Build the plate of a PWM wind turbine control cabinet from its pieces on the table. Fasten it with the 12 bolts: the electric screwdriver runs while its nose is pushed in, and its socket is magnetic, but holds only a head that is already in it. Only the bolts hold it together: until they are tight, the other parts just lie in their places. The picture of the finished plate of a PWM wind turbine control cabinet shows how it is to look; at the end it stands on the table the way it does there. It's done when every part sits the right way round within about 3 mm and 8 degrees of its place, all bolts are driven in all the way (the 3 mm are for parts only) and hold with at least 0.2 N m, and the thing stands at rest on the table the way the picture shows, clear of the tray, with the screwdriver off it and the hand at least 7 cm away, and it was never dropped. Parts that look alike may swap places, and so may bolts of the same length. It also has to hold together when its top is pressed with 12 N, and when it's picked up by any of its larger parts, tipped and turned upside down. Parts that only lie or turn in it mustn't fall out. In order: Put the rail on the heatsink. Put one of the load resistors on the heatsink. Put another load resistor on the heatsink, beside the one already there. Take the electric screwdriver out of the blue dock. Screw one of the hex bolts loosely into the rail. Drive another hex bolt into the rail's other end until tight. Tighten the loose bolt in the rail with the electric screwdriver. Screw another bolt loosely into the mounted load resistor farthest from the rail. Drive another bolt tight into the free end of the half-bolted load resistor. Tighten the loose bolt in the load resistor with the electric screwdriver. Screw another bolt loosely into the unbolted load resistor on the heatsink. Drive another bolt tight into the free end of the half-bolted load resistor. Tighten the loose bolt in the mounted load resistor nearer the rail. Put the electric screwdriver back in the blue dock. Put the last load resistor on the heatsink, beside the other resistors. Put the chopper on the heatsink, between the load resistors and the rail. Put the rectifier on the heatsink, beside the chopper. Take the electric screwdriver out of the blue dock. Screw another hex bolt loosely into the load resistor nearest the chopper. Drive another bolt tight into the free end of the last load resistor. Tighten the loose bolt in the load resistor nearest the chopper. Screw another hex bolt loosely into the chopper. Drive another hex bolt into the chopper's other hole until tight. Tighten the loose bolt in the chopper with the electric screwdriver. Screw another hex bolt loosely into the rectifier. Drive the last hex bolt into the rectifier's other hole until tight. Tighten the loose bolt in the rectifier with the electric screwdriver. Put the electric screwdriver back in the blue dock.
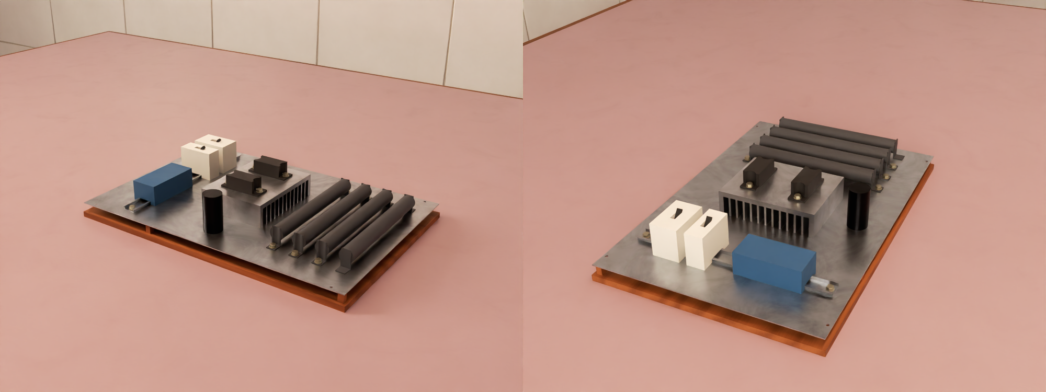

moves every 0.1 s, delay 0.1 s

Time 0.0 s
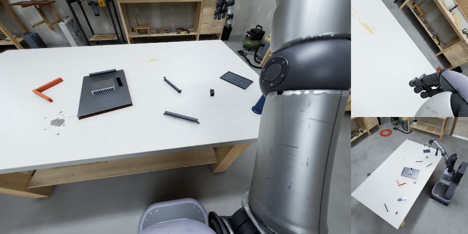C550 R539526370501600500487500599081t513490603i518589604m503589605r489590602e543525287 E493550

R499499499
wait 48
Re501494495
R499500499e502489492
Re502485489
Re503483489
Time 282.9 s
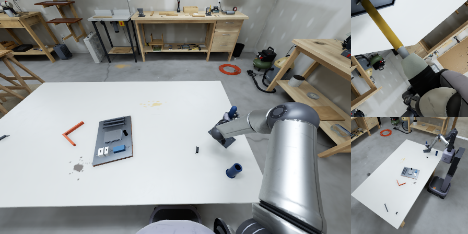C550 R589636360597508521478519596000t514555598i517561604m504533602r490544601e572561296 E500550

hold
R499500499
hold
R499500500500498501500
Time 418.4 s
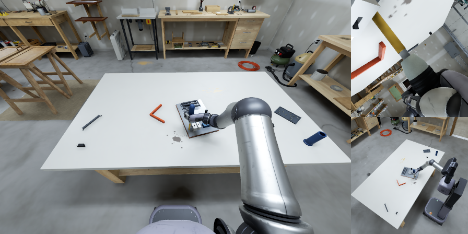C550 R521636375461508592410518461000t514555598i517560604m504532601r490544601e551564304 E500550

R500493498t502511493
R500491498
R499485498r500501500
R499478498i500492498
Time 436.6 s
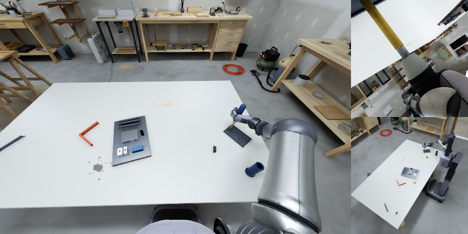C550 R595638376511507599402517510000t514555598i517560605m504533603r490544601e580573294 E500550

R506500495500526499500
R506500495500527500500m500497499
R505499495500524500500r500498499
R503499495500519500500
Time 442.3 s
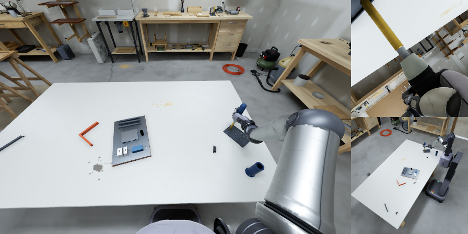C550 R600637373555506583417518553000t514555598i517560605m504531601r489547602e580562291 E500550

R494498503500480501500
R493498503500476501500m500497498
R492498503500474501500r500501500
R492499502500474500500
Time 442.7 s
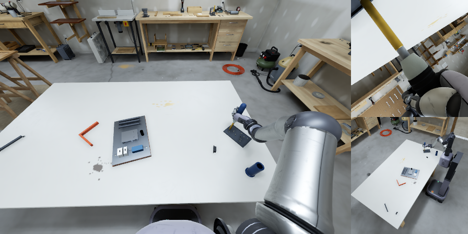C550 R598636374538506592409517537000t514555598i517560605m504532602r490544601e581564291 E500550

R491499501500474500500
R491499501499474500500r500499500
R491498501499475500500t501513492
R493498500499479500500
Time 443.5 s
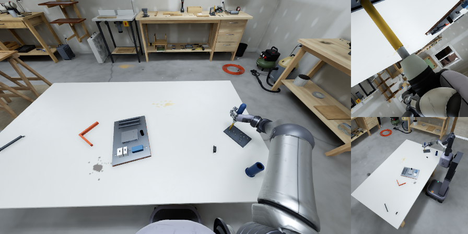C550 R592637376491507599402517490000t514555598i517560605m504532602r490544601e581579293 E500550

R500502499r500499500
hold
R500501499500501500500
R500500499500503499500r500501500
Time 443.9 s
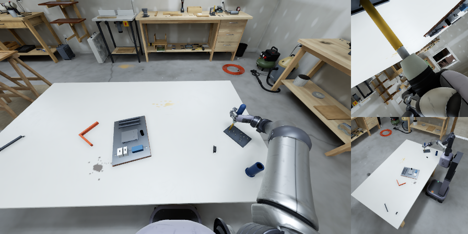C550 R592638376490506599402517489000t514555598i517560605m504532602r490544601e581581293 E500550

R502500501499507499500
R506500503499513500500
R509499505500518500500r500498499
R511499505500522500500
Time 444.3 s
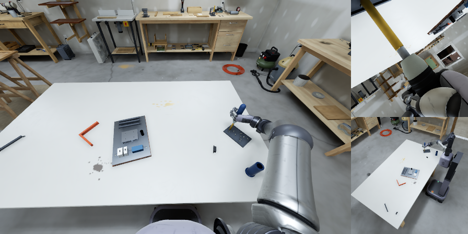C550 R594638376496507600402517495000t514555598i517560605m504532602r490545601e581579293 E500550

R512499504500523499500
R512499504500524499500r500500501e504482496
R511499503500524500500
R511499502500524500500r500502501
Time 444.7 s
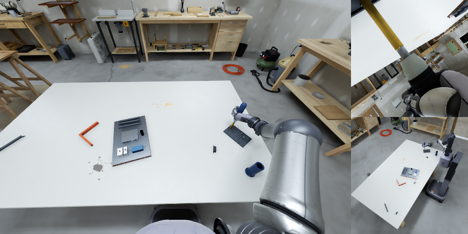C550 R598638378521506598403518519000t514555598i517560605m504532602r490543600e581572292 E500550

R510499502500524500500r499503501
R510499502499522500500
R508500503499519500500r500499500
R507499505499513500500
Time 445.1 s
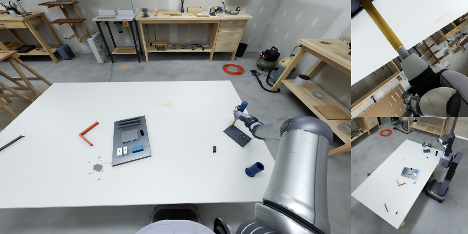C550 R603638379545506589412517544000t514555598i517560605m504532602r489546602e582568292 E500550

R505499507500508500500r500499499
R505498508r500502500
R504498507
R503498505r500499500
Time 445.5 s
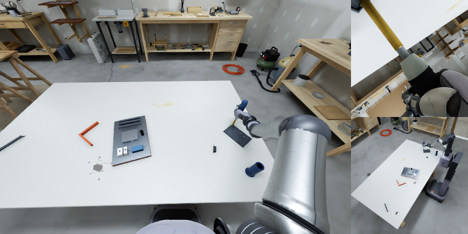C550 R605638381555507583417518554000t514555598i517560605m504532602r490545601e581568292 E500550

Rr500497499
R500498501
Rr501500500
Rr500502501
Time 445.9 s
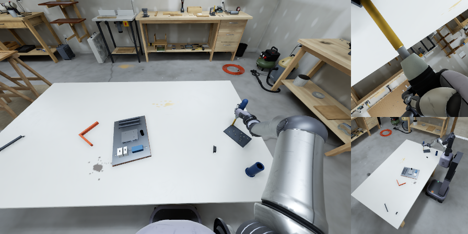C550 R606638382556507583418518554000t514555598i517560605m504532602r490544601e581569293 E500550

Rt502514491
Rr499500500
hold
Rt501513492
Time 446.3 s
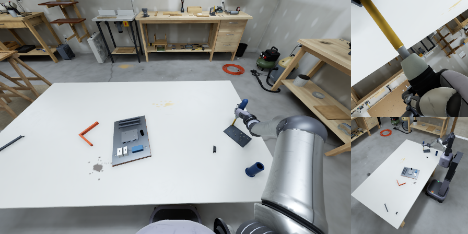C550 R606638382556507583418518554000t514555598i517560605m504532602r489546602e581569293 E500550

hold
hold
R499498499r501500500
R499497498
R498495497
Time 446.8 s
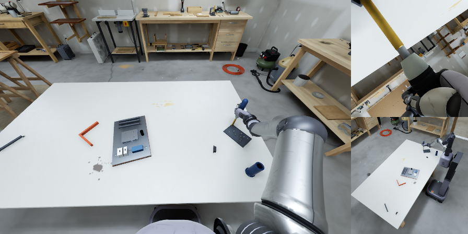C550 R606638382556507583418518554000t514555598i517560605m504532602r489545601e580569293 E500550

R498493496r500499500
R498491496t502514491
R499490495
R499491496501499500500r500501500
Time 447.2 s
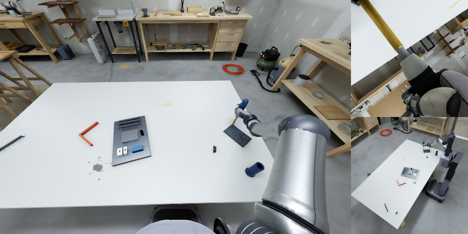C550 R606636381556507583418518554000t514555598i517560605m504532602r490545601e581568292 E500550

R498495496500499500500r500502501
R497497496499496499500
R495499494497493498500t501513492r500499500
R493500492495488495500r500499499
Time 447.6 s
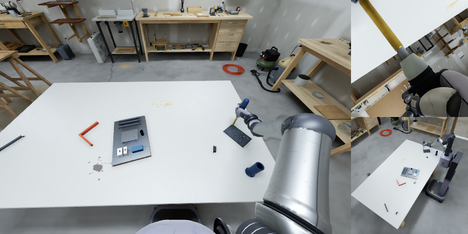C550 R606635381555506584417518553000t514555598i517560605m504532602r490546602e581566291 E500550

R490502489494484493500r500500499
R488503486492481491500r500501500
R487503485492479491500t502514491r500499500
R487503485491479490500t501514491r500497499
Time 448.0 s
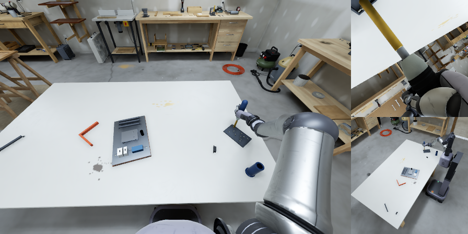C550 R603636378542508591412526538000t514555598i517560605m504532602r490546601e581565291 E500550

R487503486491478490500
R487503486491478490500r500501500
R487503486491478490500i500492498
R487503486491478490500t502513492
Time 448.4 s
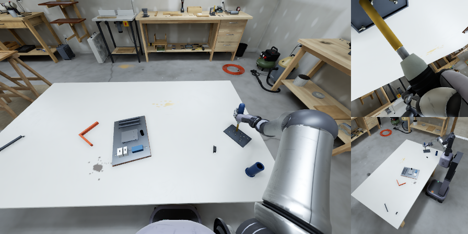C550 R599637374520513597409539514000t514555598i517560605m504532602r490544601e579563292 E500550

R487504486492478489500r500499500
R487504487493478489500t501513492i500493499r500498499
R487504487495478488500e495502504
R486504487497478488500t502514491r500500501
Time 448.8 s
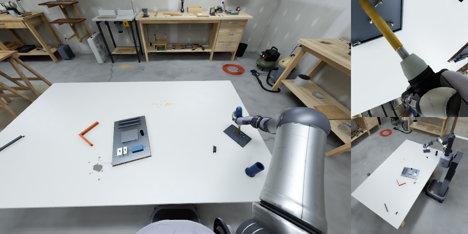C550 R594639370499521598414549488000t514555598i518560604m504532602r490545601e577563294 E500550

R487504486498478487500r500500501
R487504486499478487500r500501501
R487504486500478487500t501513492r500503501
R487504487500478486500
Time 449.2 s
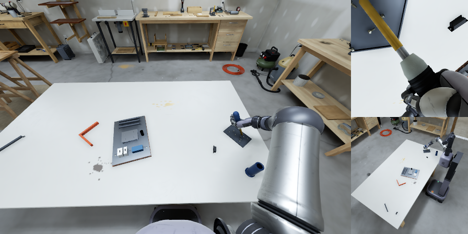C550 R589642366478525594427560467000t514555598i518560605m504532602r490545602e575564295 E500550

R486504487500478486500r500501500
R487503487499478486500r500498499
R487503487499478487500m500497499r500497498
R487503487500478487500
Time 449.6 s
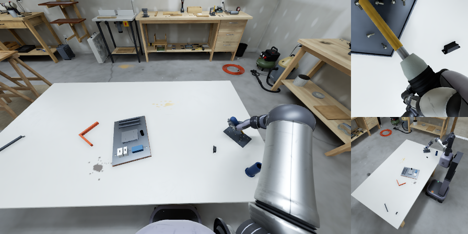C550 R585644362460529587447570452000t514555598i518560605m504532602r490547602e571564297 E500550

R486503488502478487500
R485504487503478488500m500496497
R486504487505478488500
R486503487506478488500
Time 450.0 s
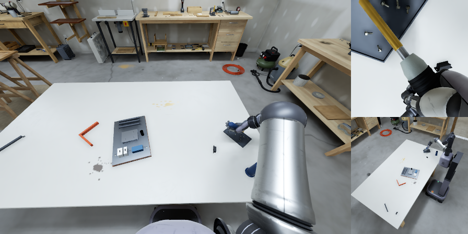C550 R580645358445535576470576443000t514555598i518560605m504532602r490544600e567563299 E500550

R486503487507478488500t502514491
R485503488507478489500m500497499
R485504488507478489500i499493498
R485506489507478489500
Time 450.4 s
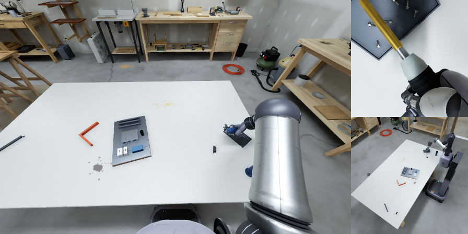C550 R576647354432537563494583444000t514555598i518560605m504532601r490544600e563561300 E500550

R487508490507479489500
R490513492506482491500t501513492m500496497
R493518494506484492500
R496523496505487494500
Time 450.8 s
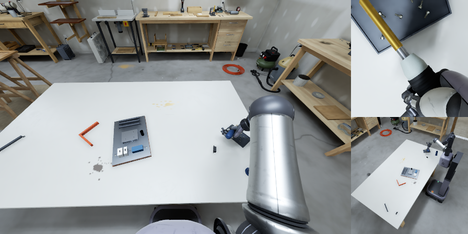C550 R572650351424541550515587452000t514555598i518560604m504532602r490544600e559560301 E500550

R497525498505489495500
R499523499504491496500t502514491m500497499
R499519499503493497500
R499512499502495498500
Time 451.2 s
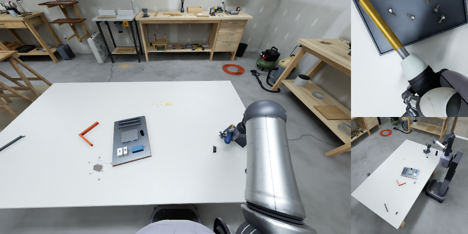C550 R570658350420543541526588460000t514555598i518560604m504532601r490544600e559565302 E500550

R499506499t502513492r500500501
Rm501495497
hold
Ri499493499r500502501
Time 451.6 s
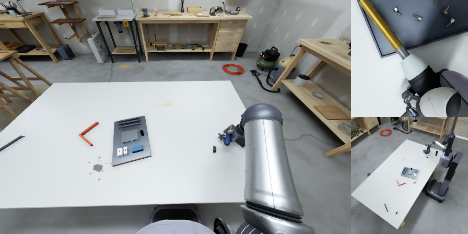C550 R570661350418543538529588463000t514555598i518560604m504532602r490545601e560568302 E500550

Rt502514491m501495497r500503501
hold
Rr500500499
Rt502513492r500498499
Rr500497499
Rr500497499
Rr500499499
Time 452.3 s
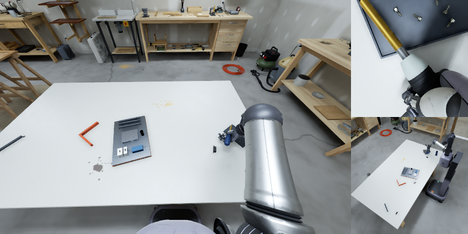C550 R570661350418543539529588463000t513555598i517560604m504531601r490545601e560568302 E500550

Rt503514491r500501500
Rr500502501
Rm501496498r500499500
Rt503513492
Rr500499500
Rm501495497r500502501
hold
hold
Rm501496497
Rr500499499
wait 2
Rr500498499
Rt503514491
Rm500497499
hold
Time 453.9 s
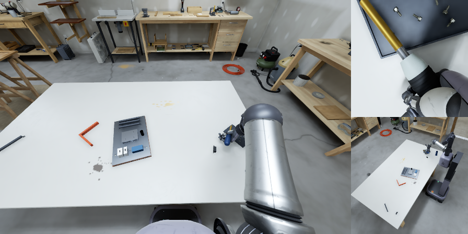C550 R570661350418543539529588463000t514556598i517560604m504531601r490544600e560568302 E500550

Rr500501501
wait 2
R499499499r500501500
R500500500501500499500t502513492
R500501501501501498500
R500502502r500499500
R499502502r501498499
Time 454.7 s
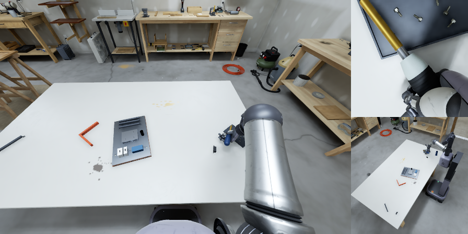C550 R571662350419543539529588463000t514555598i517560604m504532602r490545601e560569302 E500550

R499502502
Rr500501500
Rt503514491r500500501
R499499500m501496497
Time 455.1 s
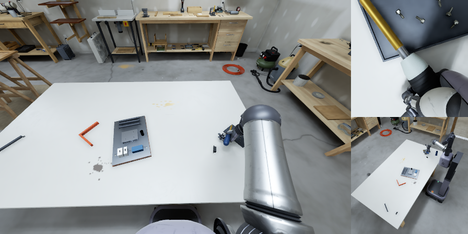C550 R571663351419544540530588463000t514555598i517560604m504532602r490544600e560570303 E500550

Rr500499500
Rr500502500
hold
Rr500501500
Rt502513492r500498499
R500498500
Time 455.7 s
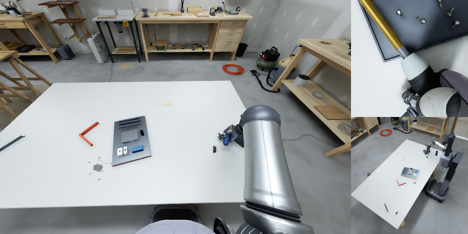C550 R571663351420544540530588463000t514556598i517560604m504531601r490546601e560570303 E500550

R502498501
Rt503514491
R502499501r500500501
R501499501
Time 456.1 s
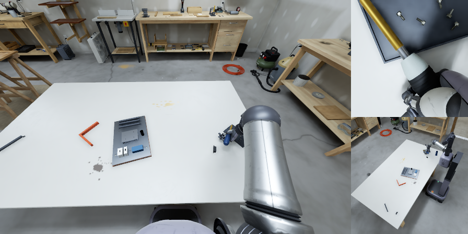C550 R571663351420544540530588463000t514555598i517560604m504531601r490544600e560570303 E500550

hold
Rr500502501
Rr499503501
hold
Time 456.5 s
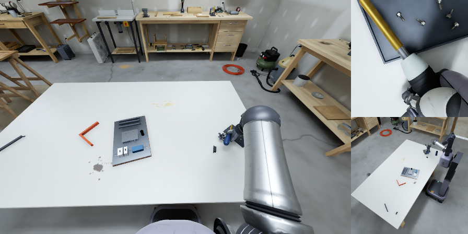C550 R571663352420544540530588463000t514556598i517560604m504531601r490545602e560570303 E500550

Rt503513492r500500499
R499499499m500497499r500498499
R497498498501499501500
R496497499504501505500t503514491r500497499
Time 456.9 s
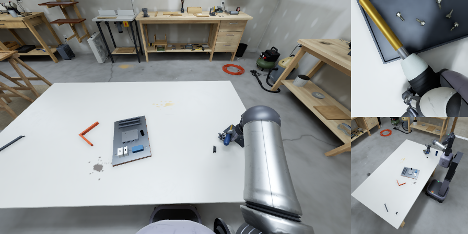C550 R571663351420544540530588463000t514555598i517560604m504532602r489546601e560570303 E500550

R497496499507504510500r501500500
R499495500507504510500r500501501
R502496501r500502501
R502497501r500501500
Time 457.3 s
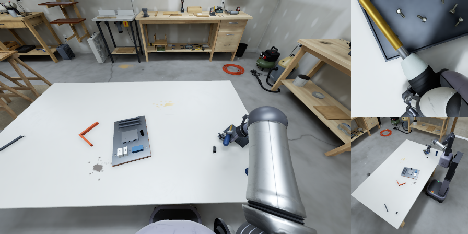C550 R571662351418534546521593468000t514555598i517560604m504532602r490545602e563570301 E500550

Rt502513492r500501500
Rr500499500
Rr500497499
Rr500498499
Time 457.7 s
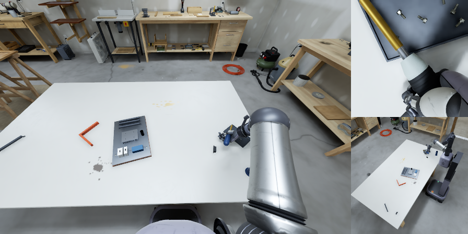C550 R571662352417532546519593469000t514555598i517560604m504532602r490546602e565570301 E500550

Rr500501500
Rm501496497
hold
R498499499r500499500
R497498498501500501500t503514491r500498499
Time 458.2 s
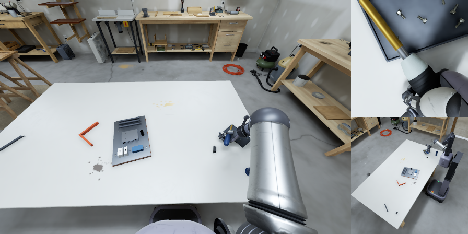C550 R571662352417532547519593469000t514555598i517560604m504532601r490546602e565570301 E500550

R497497499504503506500e513500495
R499495500506504510500r500501500
R501496501506504509500r500501500
R503497502r500500501
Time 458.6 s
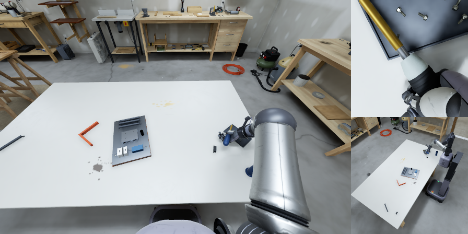C550 R571661352417524550512596473000t514556598i517560604m504532601r490545601e568570300 E500550

Rr500498500
hold
Rr500502500
Rr500504501
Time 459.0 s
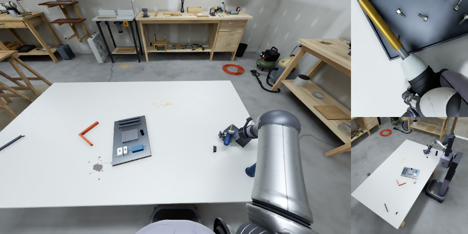C550 R572660353417521552508597475000t514556598i517560604m504532601r490544601e571571299 E500550

Rr500503501
Rt503513492r500497499
hold
R499499500
